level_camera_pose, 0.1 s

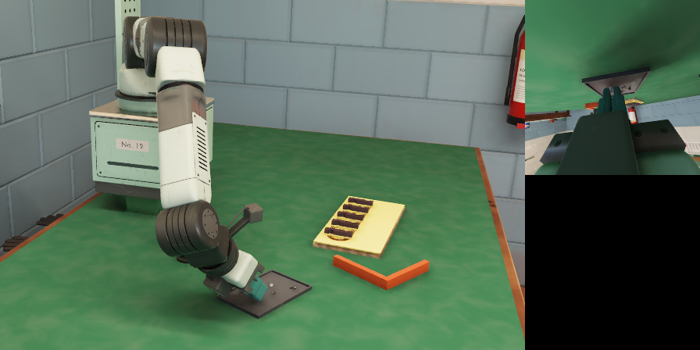R 9 524 994, 46 71 54, -76 0 65, 6. Camera 552, 1 31 95, 100 -4 0
R502631498546571554424500565006

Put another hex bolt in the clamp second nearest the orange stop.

R502632498552571549432500573004
